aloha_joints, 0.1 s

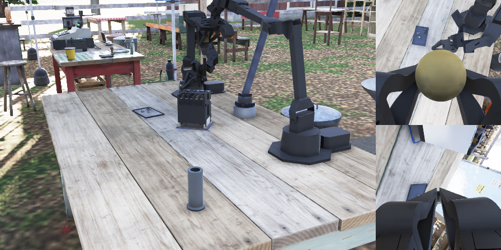R joints 88 2 127 -74 60 6, 243 -124 136, 84 20 -50, 34 51 79, 4. L joints 75 11 61 0 77 0, 192 -18 332, 14 -51 -85, -96 -26 0, 35. Camera 897 1484 525, -36 -88 -31, -92 39 -2
[1.308, 0.186, 1.065, -0.002, 1.340, 0.005, 0.54, 1.533, 0.038, 2.210, -1.290, 1.052, 0.103, 0.06]

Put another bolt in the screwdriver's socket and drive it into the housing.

[1.366, 0.234, 0.978, -0.003, 1.372, 0.002, 0.38, 1.605, 0.032, 2.243, -1.392, 1.052, -0.113, 0.00]
